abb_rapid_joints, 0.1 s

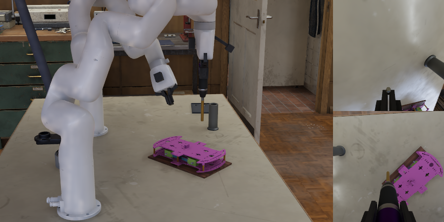R joints 37 27 12 69 -5 85 51, 482 99 305, -1 1 -100, -5 -100 -1, 31. L joints -2 -8 -32 151 41 46 3, 390 439 100, 27 -46 -84, 87 -26 42, 2. Camera 208 -1636 709, 8 95 -30, 100 -8 0
T_ROB_R: MoveAbsJ [37.4,27.1,11.7,68.6,-5.0,85.0,50.9], vmax, fine, tool0;
T_ROB_R: g_MoveTo 31.4;
T_ROB_L: MoveAbsJ [-2.1,-8.2,-32.2,151.4,40.8,45.9,2.8], vmax, fine, tool0;
T_ROB_L: g_MoveTo 1.7;

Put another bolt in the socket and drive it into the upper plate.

T_ROB_R: MoveAbsJ [37.4,27.1,11.7,68.5,-5.0,85.1,50.9], vmax, fine, tool0;
T_ROB_R: g_MoveTo 19.1;
T_ROB_L: MoveAbsJ [0.7,-7.3,-32.7,151.3,46.1,47.8,-15.1], vmax, fine, tool0;
T_ROB_L: g_MoveTo 0.0;
